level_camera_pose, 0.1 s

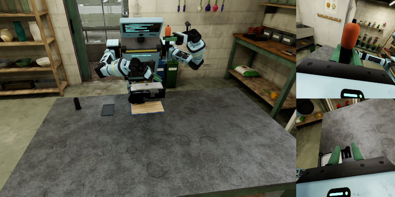R 81 545 1103, 82 56 8, 10 0 -99, 35. L 111 266 1106, -93 0 -37, -37 1 93, 29. Base. Camera 1593, 0 54 84, 100 0 0
R520636526582556508510500401035 L528567526407500463463501593029 B500500500

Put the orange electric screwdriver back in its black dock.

L528566527407500463463501593001 B500497500
